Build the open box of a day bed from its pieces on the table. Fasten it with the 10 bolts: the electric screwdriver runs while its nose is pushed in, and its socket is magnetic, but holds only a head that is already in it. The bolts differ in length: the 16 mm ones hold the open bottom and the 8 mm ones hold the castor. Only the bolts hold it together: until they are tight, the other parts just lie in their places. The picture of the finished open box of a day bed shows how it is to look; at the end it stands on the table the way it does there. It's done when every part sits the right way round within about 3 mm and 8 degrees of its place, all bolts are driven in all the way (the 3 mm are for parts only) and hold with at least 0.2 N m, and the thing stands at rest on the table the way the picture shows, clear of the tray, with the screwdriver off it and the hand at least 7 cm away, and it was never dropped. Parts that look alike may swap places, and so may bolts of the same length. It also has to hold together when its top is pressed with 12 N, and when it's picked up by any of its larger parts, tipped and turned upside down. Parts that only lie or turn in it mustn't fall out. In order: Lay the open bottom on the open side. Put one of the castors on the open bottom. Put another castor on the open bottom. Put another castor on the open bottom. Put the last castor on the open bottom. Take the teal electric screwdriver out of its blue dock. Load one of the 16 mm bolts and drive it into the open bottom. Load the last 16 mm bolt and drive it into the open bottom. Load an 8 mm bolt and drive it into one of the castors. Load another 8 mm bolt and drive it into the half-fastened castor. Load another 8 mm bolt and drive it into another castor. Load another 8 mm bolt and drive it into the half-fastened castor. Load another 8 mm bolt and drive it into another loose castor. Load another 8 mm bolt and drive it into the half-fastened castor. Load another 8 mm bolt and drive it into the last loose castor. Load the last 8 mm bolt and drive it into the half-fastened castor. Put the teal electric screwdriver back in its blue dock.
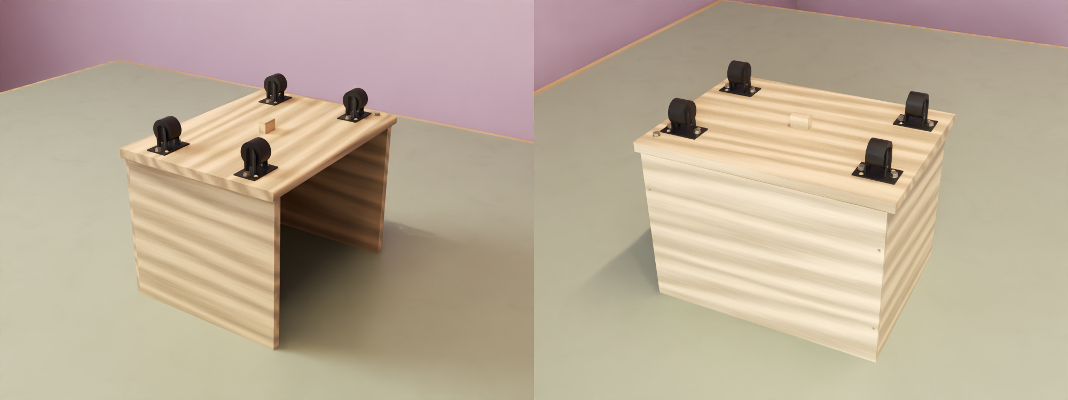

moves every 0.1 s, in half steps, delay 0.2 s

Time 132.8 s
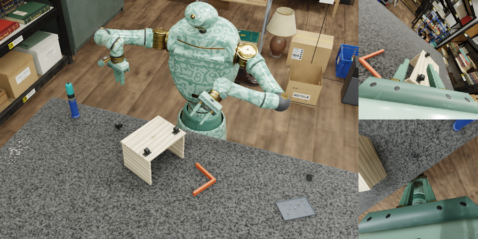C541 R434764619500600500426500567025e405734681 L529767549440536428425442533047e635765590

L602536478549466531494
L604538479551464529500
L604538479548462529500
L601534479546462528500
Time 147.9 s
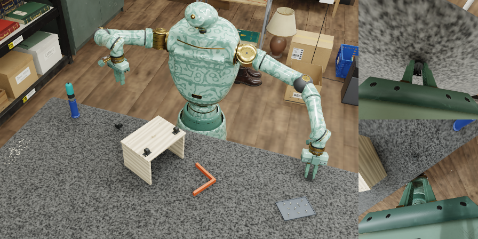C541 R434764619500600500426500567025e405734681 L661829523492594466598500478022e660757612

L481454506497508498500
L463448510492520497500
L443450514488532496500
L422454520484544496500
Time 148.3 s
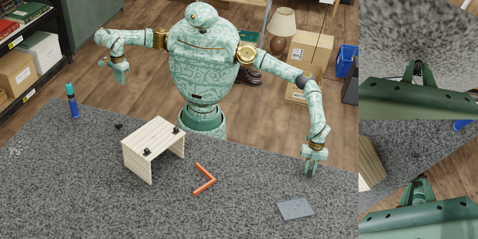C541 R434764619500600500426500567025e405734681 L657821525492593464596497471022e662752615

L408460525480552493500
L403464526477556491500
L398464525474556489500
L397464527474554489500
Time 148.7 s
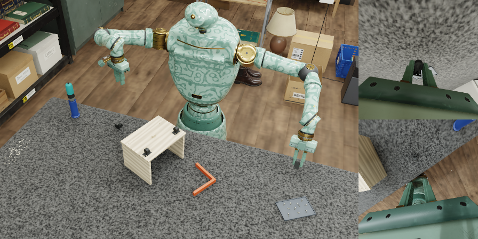C541 R434764619500600500426500567025e405734681 L641813528484589457583488445022e666747620

L397464530472554487500
L397462530471552486500
L399462528469550485500
L400464526467548484500
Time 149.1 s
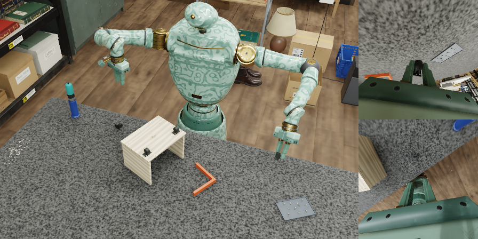C541 R434764619500600500426500567025e405734681 L617804534473580447550465421022e668742625

L400464526466548483500
L399464528464546482500
L397462530464544479500
L400462529462542478500
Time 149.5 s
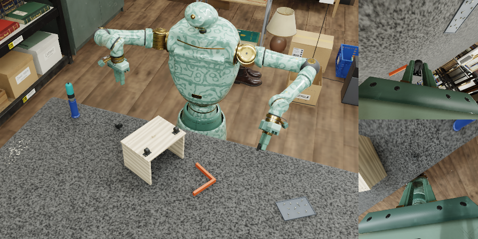C541 R434764619500600500426500567025e405734681 L596797540464571439515440421022e667743623

L401462528461542479500
L401464528461540479500
L402464530460538476500e471542455
L402464530459536475500
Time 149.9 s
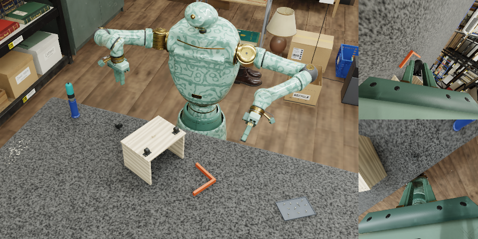C541 R434764619500600500426500567025e405734681 L575789546455560434482421442022e664750617

L400462529456534476500
L401464528456532476500
L400464529454530475500
L400466529453528473500
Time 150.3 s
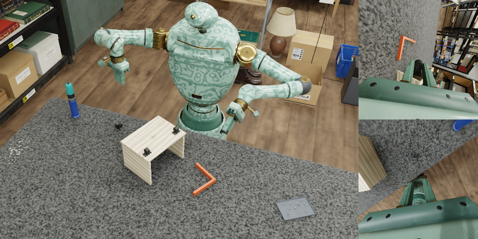C541 R434764619500600500426500567025e405734681 L554781551448547429455414476022e654761605

L400468529453526473500
L399472531451524472500
L398478532451524472500e402532452
L399482531451522472500
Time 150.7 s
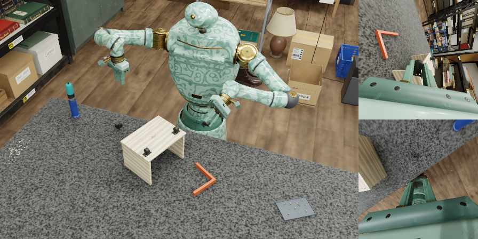C541 R434764619500600500426500567025e405734681 L532775557442534426437424515022e635771592

L398486532449520471500
L399492534448516473500
L398496532448514473500
L401500532448512473500e401498483
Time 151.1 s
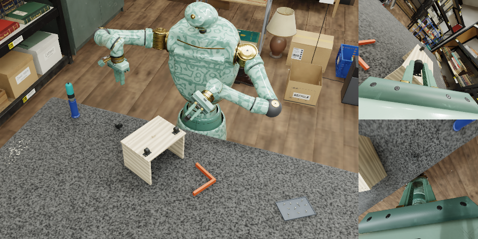C541 R434764619500600500426500567025e405734681 L511772564437519425428451549022e614776585

L405504533451512472500
L415512530456508476500
L429520523464506482500
L452526515477504488500
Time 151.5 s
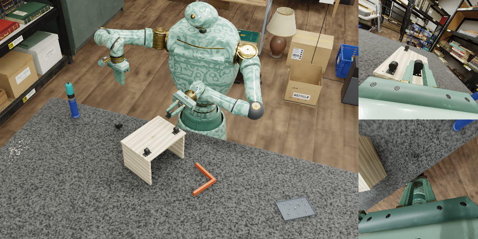C541 R434764619500600500426500567025e405734681 L490773570434505425426487565022e593776583

L473532507489502492500
L488536503495502496500
L497532500
L500522500
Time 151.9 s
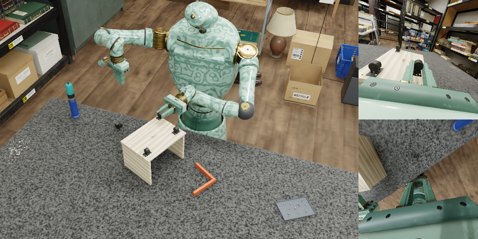C541 R434764619500600500426500567025e405734681 L483779572432500426426500568022e587778584

L500514500
hold
hold
hold
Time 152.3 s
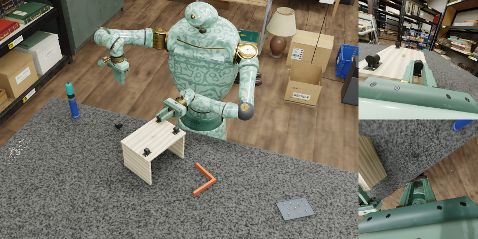C541 R434764619500600500426500567025e405734681 L483782572432500427427500568022e587779584

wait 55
L502500501
L502502501
L502504501500498500500
L500504500
L500504500
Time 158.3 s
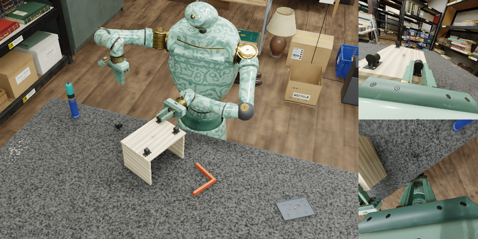C541 R434764619500600500426500567025e405734681 L483783572432500427427500568022e587779584

L502504501
hold
L502502501
hold
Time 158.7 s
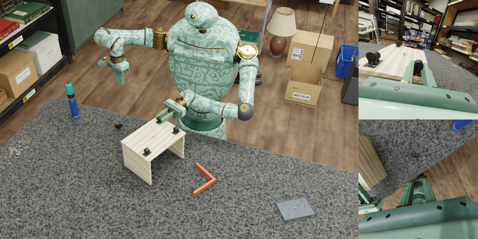C541 R434764619500600500426500567025e405734681 L483784572433500426426500567022e587780585

hold
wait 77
R500502500500496500518 L500500500500500500520
R500506500500486500500
R500514497499472502500 L500496500
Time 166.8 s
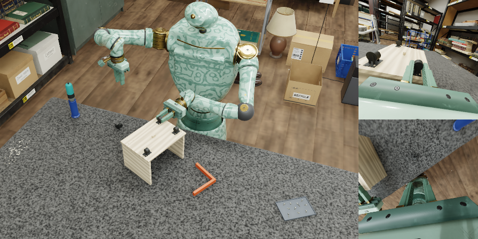C541 R434764619500600500426500567025e405734681 L483784572433500426426500567022e587780585

R498522496499456502500 L500488503e496490495
R496530495499442502500 L502478501502500501500
R497534493499432502500 L503466500
R497536493499426502500 L511456498507500500500
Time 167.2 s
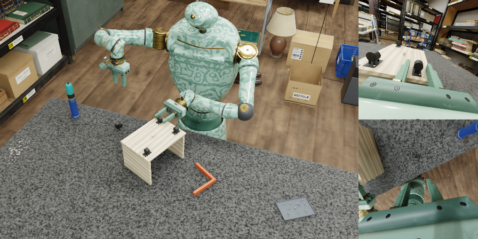C541 R433767618500600500414500551043e404735681 L483783572433500426426500567042e587779585

R497538493498424503500 L526448499517498500500
R496540495498424503500 L543446494530496502500
R496540495499426502500 L560450492545494503500
R496538492500424503500 L577454489555492502500e544480490
